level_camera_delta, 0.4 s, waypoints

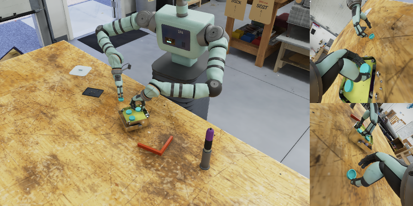R -207 979 1363, 0 100 -2, 10 -2 -99, 44, tips 13 11 105, 20 67 105, 5 68 106. L -93 965 1199, -3 100 1, 92 3 -39, 26, tips 13 -19 104, 20 -58 106, 6 -58 105. Base. Camera 1026, 0 61 79, 100 0 0

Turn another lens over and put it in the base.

R500500500499500499501t500500500i500500500 L500502500500489500485t500489497i499506498m500504499 B500500500
